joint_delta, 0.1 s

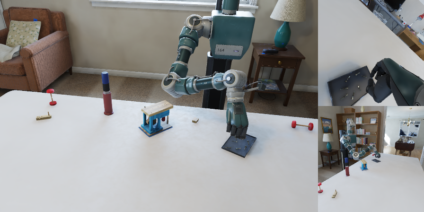R joints 48 14 -50 97 27 -93 46, 565 46 59, -11 3 -99, 98 15 -11, 0, tips 18 37 106, 19 57 108, 6 43 74, -10 40 66, -21 39 60. Torso joints 611. Base. Camera 1398 -149 662, -85 -12 -51, -15 99 1

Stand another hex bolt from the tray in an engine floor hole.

R517510504465570557380500t500500500i500501499m500500500r500500500l500500500
